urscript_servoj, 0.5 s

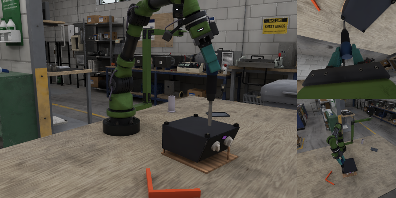R joints 10 22 -17 69 -1 93 -89, 492 -116 322, 34 22 -91, -54 84 0, 34. Camera 821 -805 378, -62 76 -20, 77 64 0
servoj([0.1718, 0.3860, -0.3008, 1.1998, -0.0099, 1.6247, -1.5476])
rq_move(162)

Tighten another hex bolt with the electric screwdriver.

servoj([0.1749, 0.3785, -0.2979, 1.2668, 0.0221, 1.5561, -1.5494])
rq_move(253)
